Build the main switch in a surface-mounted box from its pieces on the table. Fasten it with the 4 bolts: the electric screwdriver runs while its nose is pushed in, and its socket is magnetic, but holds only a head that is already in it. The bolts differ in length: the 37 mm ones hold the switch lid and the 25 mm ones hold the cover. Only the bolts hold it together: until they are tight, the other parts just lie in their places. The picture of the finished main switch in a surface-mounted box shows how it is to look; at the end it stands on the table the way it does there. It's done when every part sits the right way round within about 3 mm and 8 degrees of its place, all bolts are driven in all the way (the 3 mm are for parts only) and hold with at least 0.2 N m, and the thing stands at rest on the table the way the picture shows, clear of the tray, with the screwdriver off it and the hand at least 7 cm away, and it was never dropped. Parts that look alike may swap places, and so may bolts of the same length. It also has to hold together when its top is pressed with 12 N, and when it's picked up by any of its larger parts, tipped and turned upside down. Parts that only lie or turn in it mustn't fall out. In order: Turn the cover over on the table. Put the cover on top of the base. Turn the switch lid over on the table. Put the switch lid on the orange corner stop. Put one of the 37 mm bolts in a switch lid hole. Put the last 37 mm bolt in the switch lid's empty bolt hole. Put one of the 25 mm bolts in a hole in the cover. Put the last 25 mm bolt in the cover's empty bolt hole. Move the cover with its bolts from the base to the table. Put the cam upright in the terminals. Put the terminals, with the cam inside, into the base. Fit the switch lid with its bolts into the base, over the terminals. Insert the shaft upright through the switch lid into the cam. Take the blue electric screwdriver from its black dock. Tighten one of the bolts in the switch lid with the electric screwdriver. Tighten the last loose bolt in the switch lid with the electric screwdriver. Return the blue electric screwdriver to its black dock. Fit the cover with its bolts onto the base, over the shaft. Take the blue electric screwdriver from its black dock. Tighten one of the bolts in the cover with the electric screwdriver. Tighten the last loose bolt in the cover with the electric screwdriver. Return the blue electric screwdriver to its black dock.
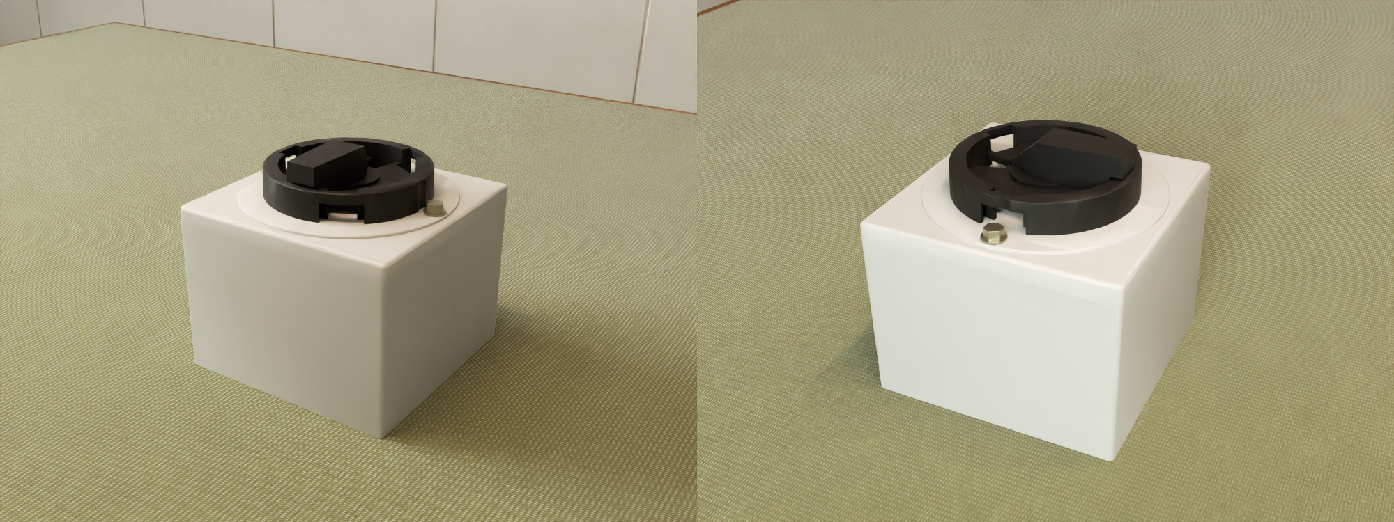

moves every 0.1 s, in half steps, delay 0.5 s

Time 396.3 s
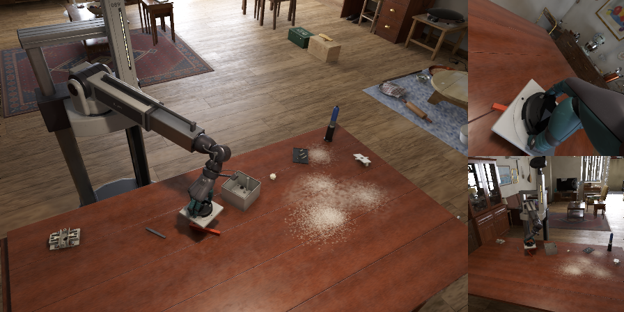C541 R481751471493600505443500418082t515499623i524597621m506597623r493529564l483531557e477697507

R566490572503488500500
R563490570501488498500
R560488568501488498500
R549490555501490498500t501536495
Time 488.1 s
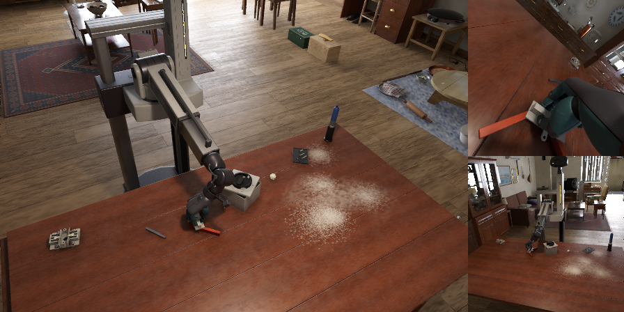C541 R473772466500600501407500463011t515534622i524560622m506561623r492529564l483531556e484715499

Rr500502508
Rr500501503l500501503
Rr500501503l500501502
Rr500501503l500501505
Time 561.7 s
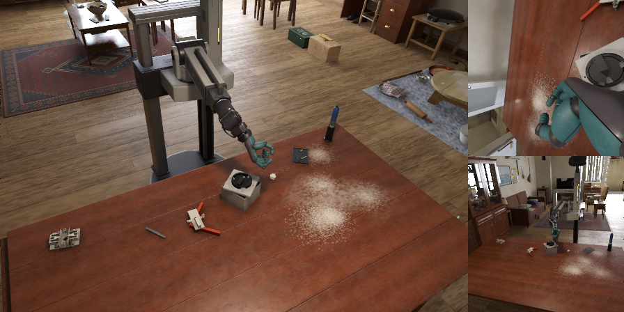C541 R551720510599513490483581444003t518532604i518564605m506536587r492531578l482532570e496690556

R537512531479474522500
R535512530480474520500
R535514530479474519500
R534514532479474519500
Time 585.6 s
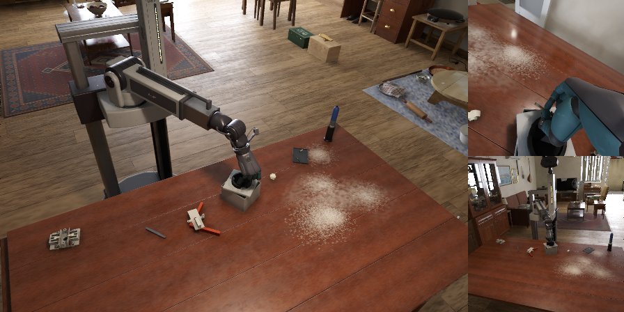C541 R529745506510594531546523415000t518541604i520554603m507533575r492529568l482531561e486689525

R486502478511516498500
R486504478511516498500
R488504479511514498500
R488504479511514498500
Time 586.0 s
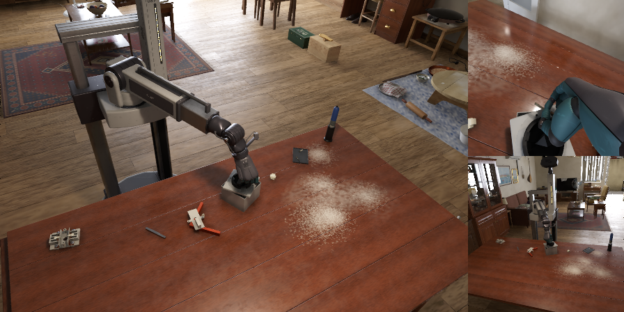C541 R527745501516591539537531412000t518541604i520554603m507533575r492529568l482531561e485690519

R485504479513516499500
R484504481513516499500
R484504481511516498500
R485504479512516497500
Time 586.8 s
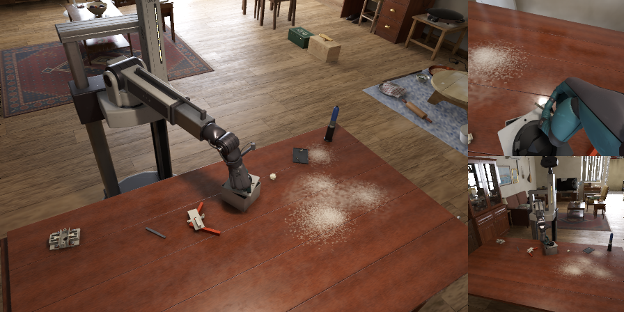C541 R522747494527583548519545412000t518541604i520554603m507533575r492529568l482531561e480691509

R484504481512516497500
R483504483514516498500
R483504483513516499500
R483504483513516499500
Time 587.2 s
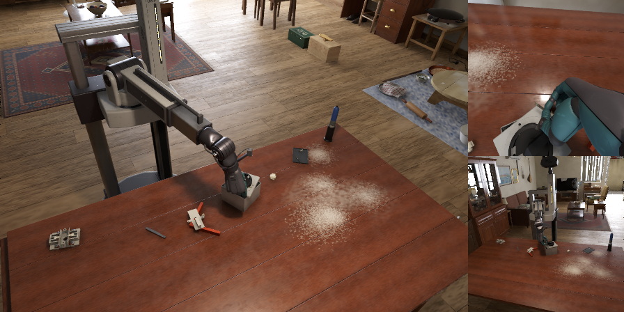C541 R519748490535578553509554416000t518541604i520554603m507533575r492529568l482531561e478692504

R483504483513514499500
R483504483514514498500
R482504484514516498500
R482504484514516498500
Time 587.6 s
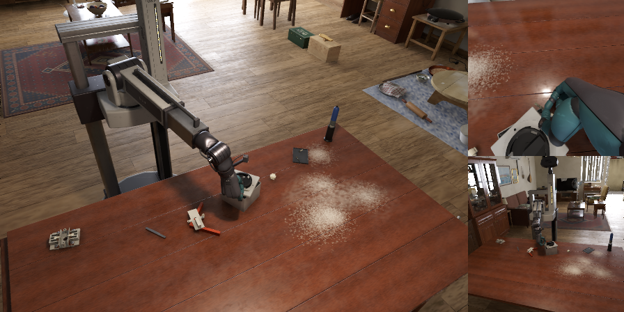C541 R517748487541572555501560420000t518541604i520554603m507533575r492529568l482531561e474694499

R482504484513514499500
R482504484513514499500
R482504484514516501500
R482506484516516499500
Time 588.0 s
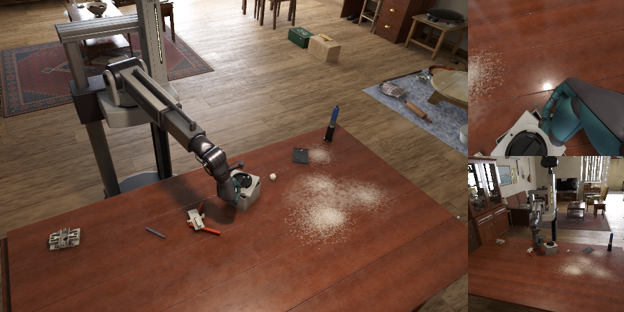C541 R513749484548567557493568427000t518541604i520554603m507533575r492529568l482531561e471695495

R482504484514516498500
R482504484513514499500
R482504484513514499500
R481506486516514499500
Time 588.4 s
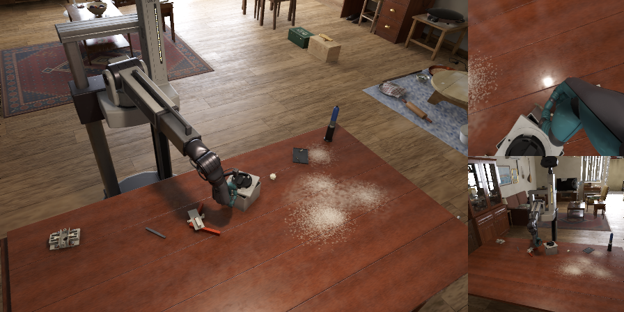C541 R510750481555561557486574435000t518541604i520554603m507533575r492529568l482531561e467696491

R479506488516514499500
R479504488514516498500
R479504488513516499500
R483504490513514499500
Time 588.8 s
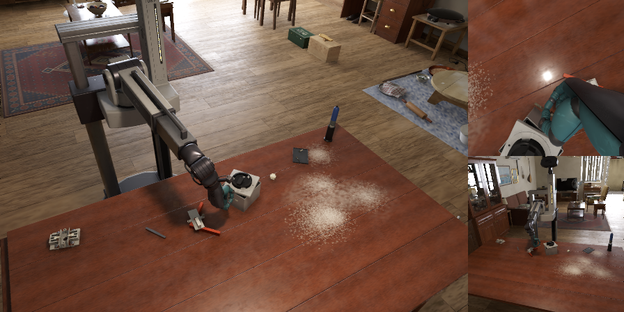C541 R506751477563554556479581446000t518541604i520554603m507533575r492529568l482531561e463698486

R489504492510508500500
hold
hold
hold
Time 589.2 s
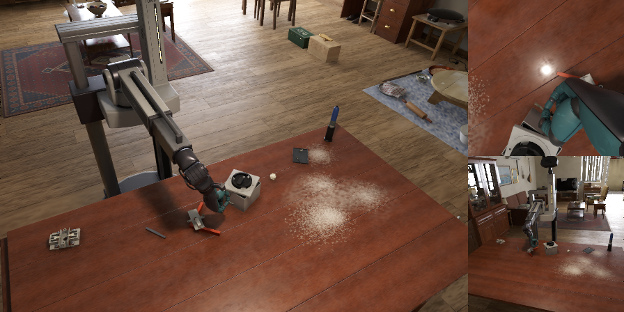C541 R503751475569548554475586456000t518541604i520554603m507533575r492529568l482531561e458700483

hold
R498500499
R492500494506506499500
R484502491511512498500
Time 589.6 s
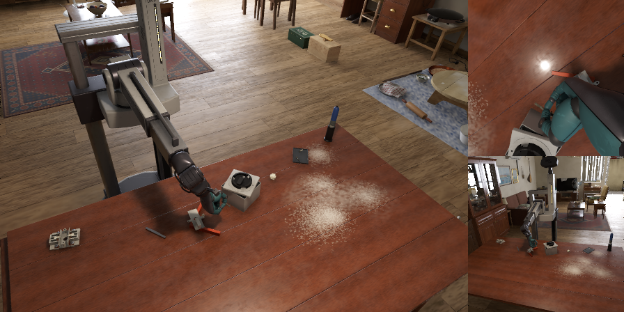C541 R501752474572545553473588462000t518541604i520554603m507533575r492529568l482531561e457701481

R481504489516514499500
R479506488516514499500
R479506488514514501500
R480506490516514499500
R480506490516514499500
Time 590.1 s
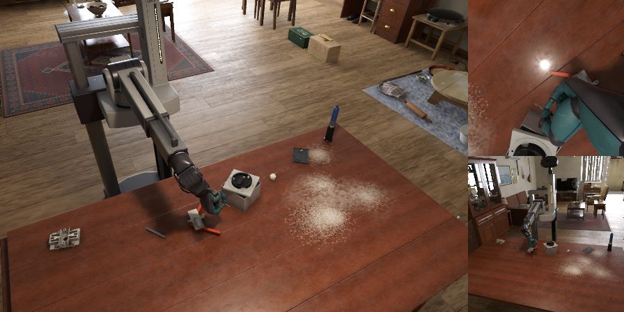C541 R499752473575542552472590468000t518541604i520554603m507533575r492529568l482531561e455701480

R478506489516514499500
R480504490516514499500
R478504489516514499500
R477504491516514499500
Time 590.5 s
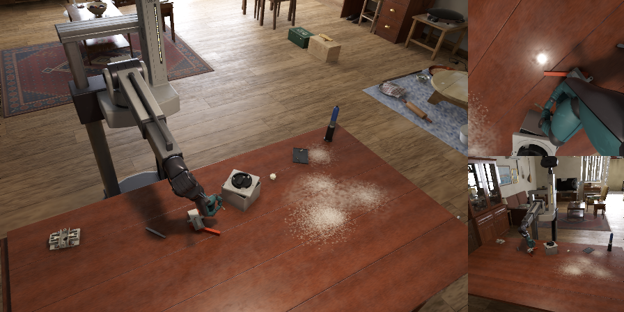C541 R495753471580536548469593482000t518541604i520554603m507533575r492529568l482531561e451704477

R479506492516512499500
R479506492516512499500
R479506492516514499500
R479504492516514499500
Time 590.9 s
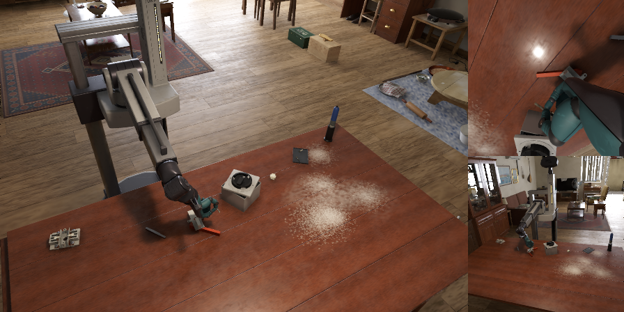C541 R492754469585531544469595494000t518541604i520554603m507533575r492529568l482531561e445706474

R477504494517512500500
R477504494517512500500
R477506494516512499500
R477506494516512499500
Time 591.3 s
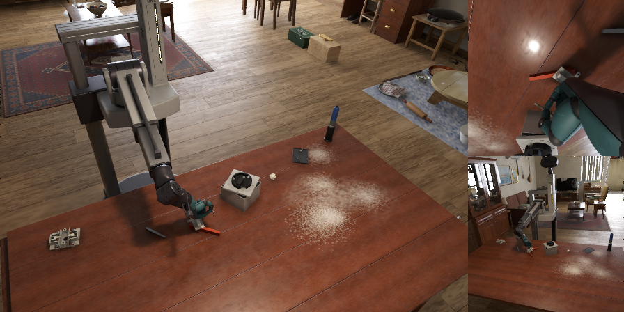C541 R487755467589525537470595510000t518541604i520554603m507533575r492529568l482531561e440709472

R477506494517512500500
R476506492517512500500
R476504492517512497500
R477504494517512497500
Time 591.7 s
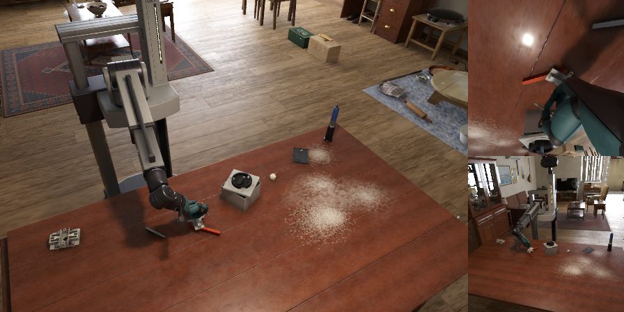C541 R482755466593520532472593523000t518541604i520554603m507533575r492529568l482531561e435712469

R476504495518512498500
R475506497517512500500
R475506497517512500500
R475504497518512498500
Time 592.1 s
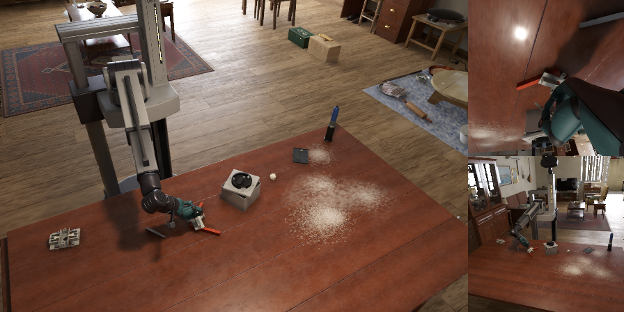C541 R478756465595517526475590535000t518541604i520554603m507533575r492529568l482531561e429715467

R475504497520512497500
R475506497518512498500
R472506497518512498500
R471506499520512497500
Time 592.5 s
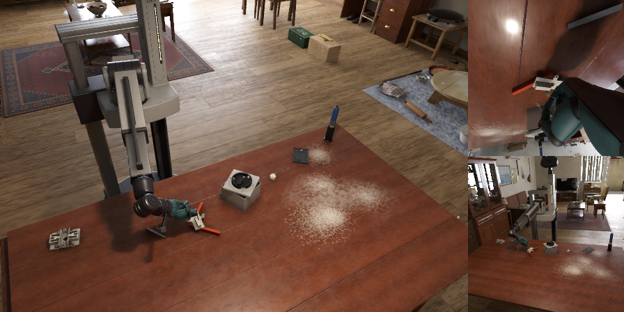C541 R473757464597513519479585549000t518541604i520554603m507533575r492529568l482531561e423718466

R471504499520512497500
R471504499520512497500
R471506499521512498500
R467506501521512498500
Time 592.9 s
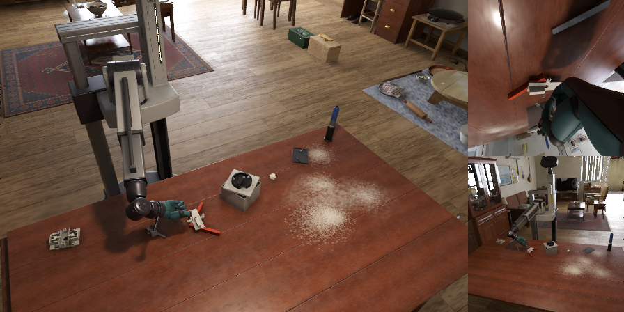C541 R467758463599509511486576563000t518541604i520554603m507533575r492529568l482531561e417721466

R465506504522512496500
R463506507524512495500
R463506510525512496500
R459506512525514496500
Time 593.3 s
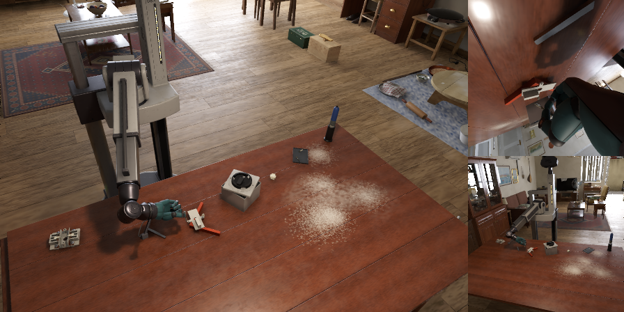C541 R462759463600506504493568573000t518541604i520554603m507533575r492529568l482531561e409725466

R461504513525512496500
R467506515522512496500
R479506515520510497500
R495504514515508496500
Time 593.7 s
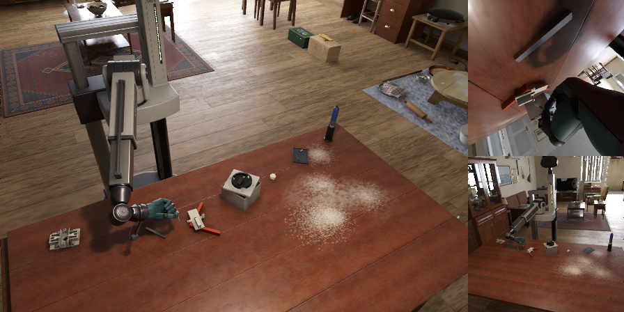C541 R453760464600504494503552585000t518541604i520554603m507533575r492529568l482531561e401730468

R509502511510504497500
R525502513506502499500
R536500511i501497498
R539500511
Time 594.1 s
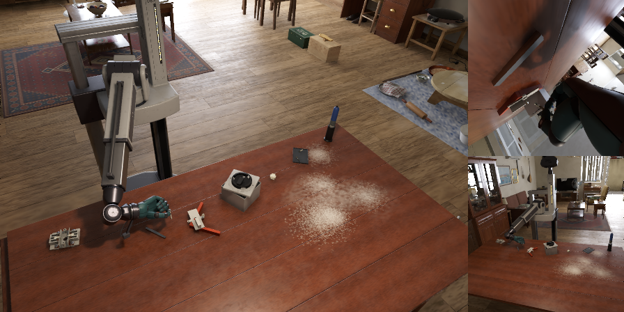C541 R447761467599503486512538592000t518541604i520554603m507533575r492529568l482531561e393734472

R534500507
R519500504
hold
hold
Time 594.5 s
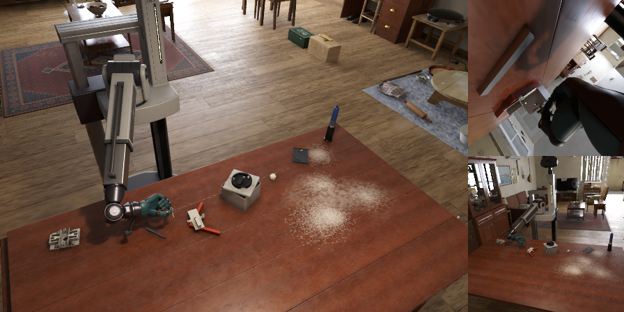C541 R451761470599502485513535593000t518541604i520554603m507533575r492529568l482531561e396736475

hold
hold
hold
hold
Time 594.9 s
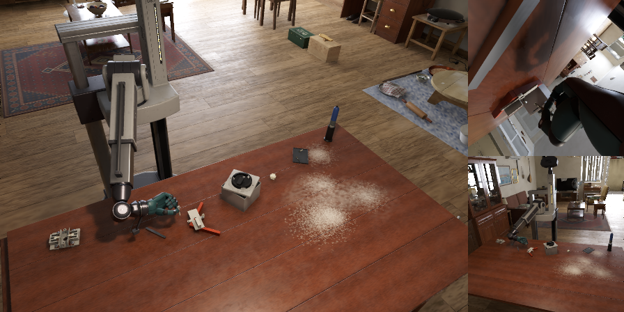C541 R456761471599502485513535593000t518541604i520553603m507533575r492529568l482531561e400736476

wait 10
R506502499
R514508498
R525514496
R534518495
R534522495
R524522498503500500500
R513522499
R504518498
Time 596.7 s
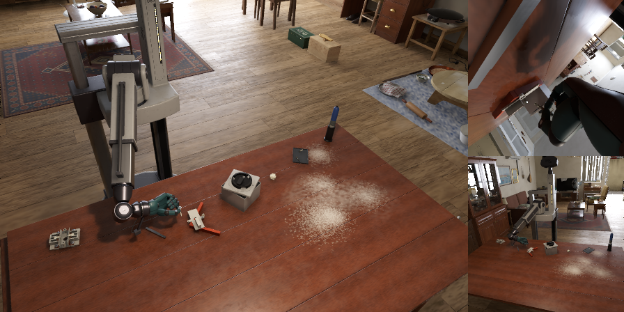C541 R460763471599502485513535593000t518541604i520553603m507533575r492529568l482531561e403737476

R501512498
hold
hold
hold
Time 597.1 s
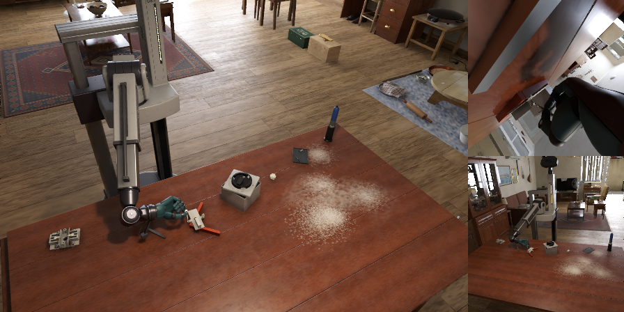C541 R464767471599502485513534593000t518541604i520553603m507533575r492529568l482531561e407741475

hold
hold
hold
hold
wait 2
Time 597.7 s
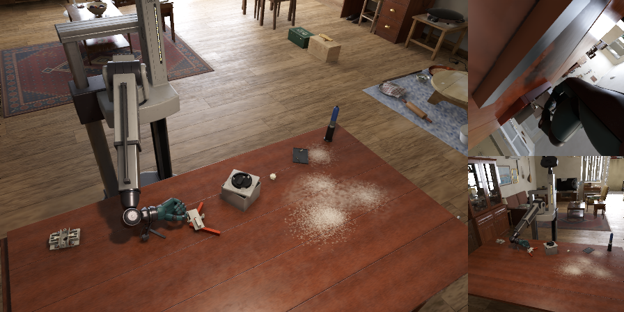C541 R464769471599502485513534593000t518541604i520553603m507533575r492529568l482531561e407743475

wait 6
R500502497498500499500
R501504498
R501504498498502499500
R501504498
R500504497
hold
hold
R500500500
Rt501502499
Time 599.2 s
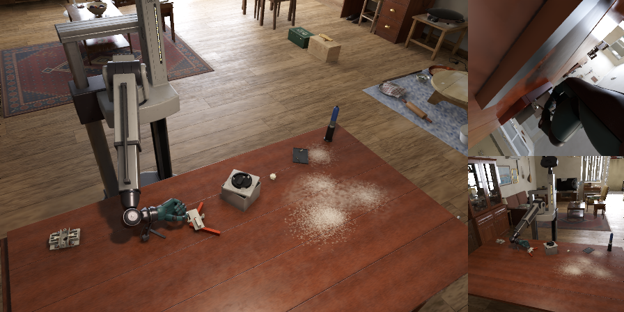C541 R464769470599501484514535593000t518541604i520553603m507533575r492529568l482531561e407743475

R499502502
hold
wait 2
R501500498503498502500i500498499
R502500497506498505500t500503498
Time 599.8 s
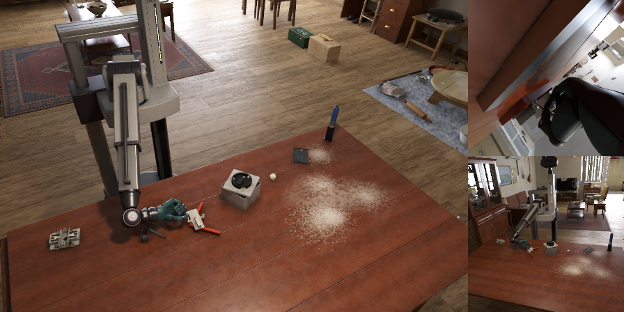C541 R464770470599501484514535593000t518541604i520553603m507533575r492529568l482531561e407744475

R501502496510500507500
R501502496508500506500
R502500497505500504500
hold
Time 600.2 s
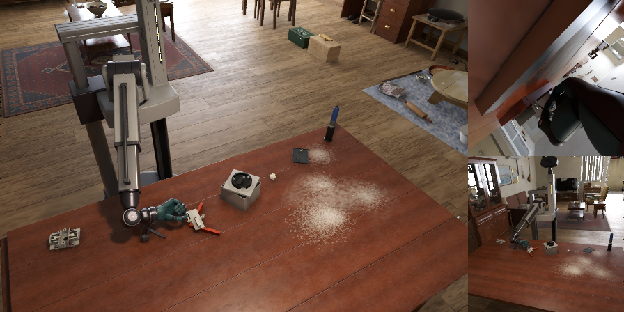C541 R464770471599501484514535593000t518541604i520553602m507533575r492529568l482531561e407744475

hold
hold
hold
hold
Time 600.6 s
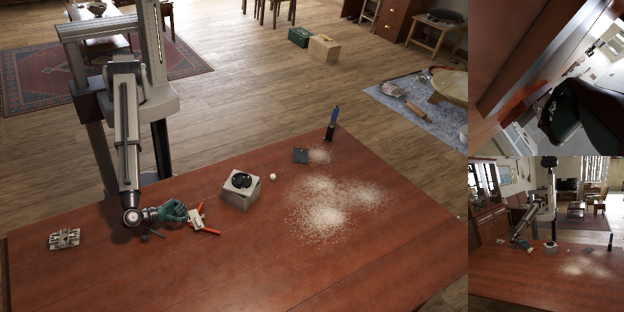C541 R464770470599506485512530595000t518541604i520553603m507533575r492529568l482531561e408743474

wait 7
R498500499503500502500
R500500497508500503500
R501498496511498505500
R502500494514498508500
R502500494517500510500
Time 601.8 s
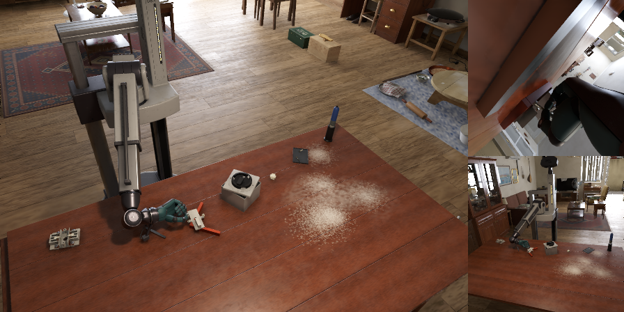C541 R464770470599507485512530595000t518541604i520553603m507533575r492529568l482531561e408743474

R502500494517502510500
R504502495517500510500
R504504495517500510500
R504504495512500511500
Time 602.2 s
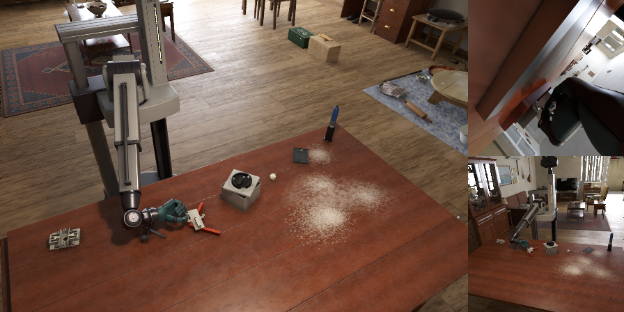C541 R464770470598511486511525596000t518541604i520553603m507533575r492529568l482531561e409742472

R502504497505500511500
R501506498500500510500
R498506499500500510500
hold
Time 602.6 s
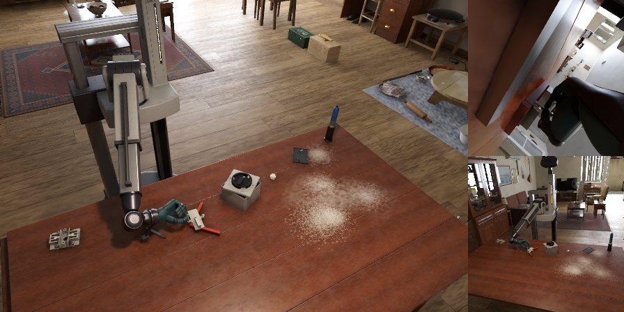C541 R465771469597521488510512599000t518541604i520553603m507533575r492529568l482531561e410742469

hold
R501500498
hold
hold
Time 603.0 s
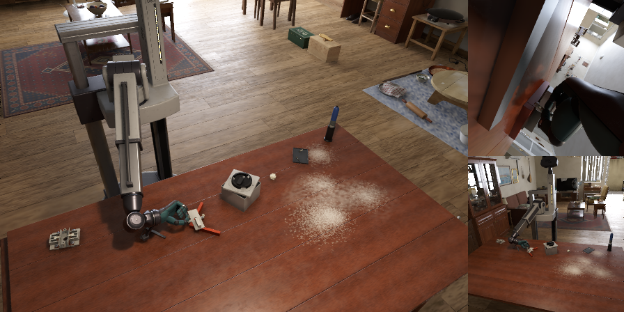C541 R465772469595528488509510599000t518541604i520553603m507533575r492529568l482531561e412740469

Ri500499499r500500499
Rt500501499i500499500l501500500
Rt500499500i500501500r499500500l499500500
Rr499500500l500500501
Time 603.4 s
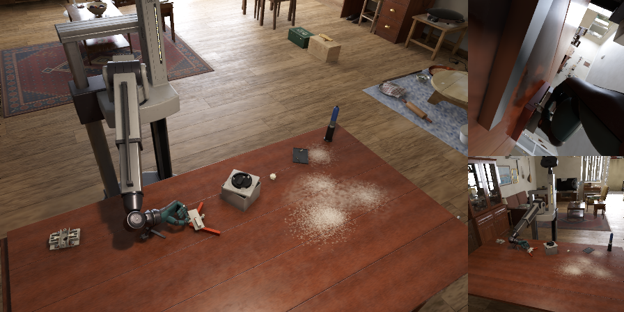C541 R465772469595529488509510599000t518541604i520553603m507533575r492529568l482531561e412740469

Rt500498500i500501500r499500500l501500500
Rt500497501i500504501m500500502r500500502l501500502
Rt500494502i499507502m500501503r500501503l501501502
Rt499491500i498509502m499502507r500500505l500502504
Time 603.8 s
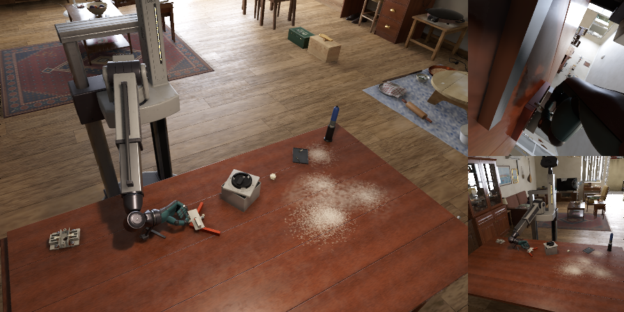C541 R465772469595529488509510599000t518540604i520553603m507533575r492529568l482531560e412740469

Rt499491500i498509501m499502508r500500505l500501505
Ri499506501m500501506r500500505l500501504
Rt500498499m500501504r500501503
Rm500501503r500501502l500501502
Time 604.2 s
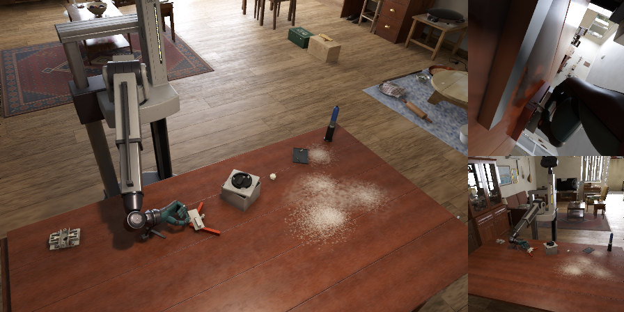C541 R465772469595529488509510599000t518538604i520556603m507533576r491529569l482530561e412740469

Rr500502502l500500504
hold
Rl500500502
Rl500500501
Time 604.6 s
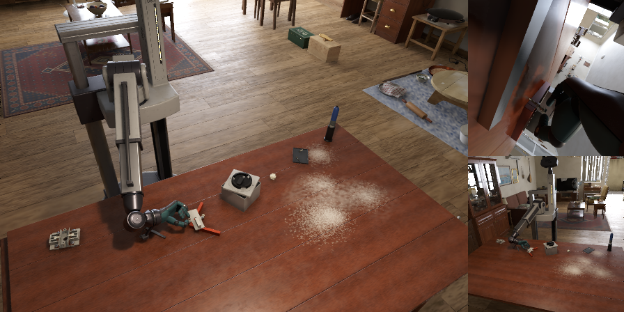C541 R465772469595529488509510599007t517529604i518566605m507535585r491530576l482532566e412740469

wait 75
R498498499
R493492500497500498500
R486482502491500496500
R479466502480500490500
R473452503472500487500
R478436504472500487500
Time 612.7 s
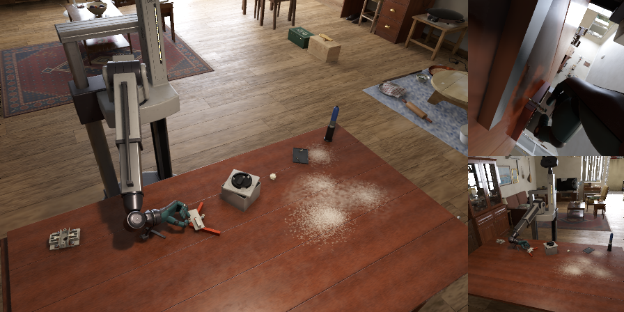C541 R465772469595529488509511599007t518529603i518566605m506536587r491532578l481532570e412740469

R483420503479500492500
R490406500489500495500
R497402498
R501404498
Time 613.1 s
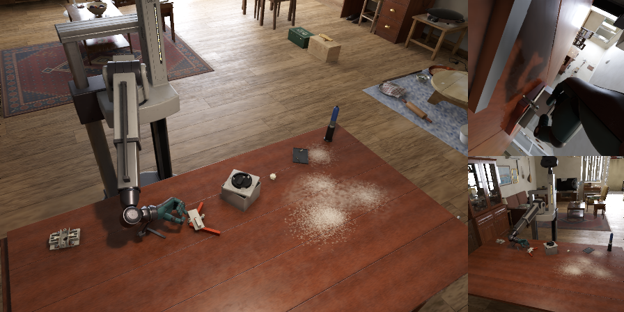C541 R460764469597520485510525596007t518529603i518566605m506536587r491532578l481532570e407734472

R501412498
R502434497
R502456497
R503480500
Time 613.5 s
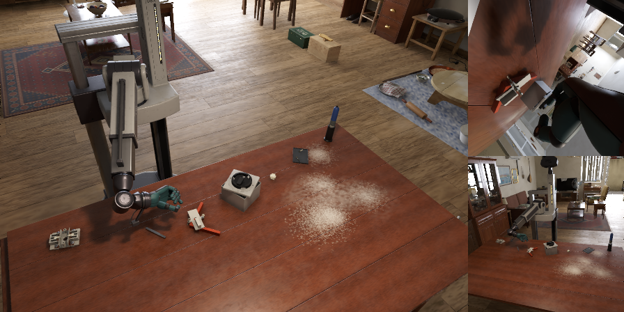C541 R459744469597516483511532594007t518529603i518566605m506536587r491532578l481532570e404718476

hold
hold
hold
hold
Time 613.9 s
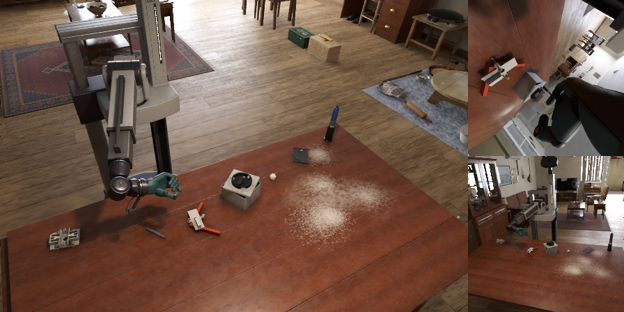C541 R459731469597516483511532594007t518529603i518566605m506536587r491532578l481532570e404706476

hold
B500503500
B499510500
B498518500
